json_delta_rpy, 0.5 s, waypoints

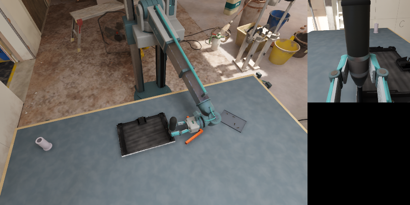R 797 -95 134, 0 -100 -1, -100 0 0, 34. Base. Camera 1177 -277 909, -59 14 -79, 27 96 -3

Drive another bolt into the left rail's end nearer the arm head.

{"arm": {"position": {"x": -0.2, "y": -0.3, "z": 5.7}, "rotation": {"roll": 0.3, "pitch": 0.3, "yaw": 2.4}, "grip": 0.00}}
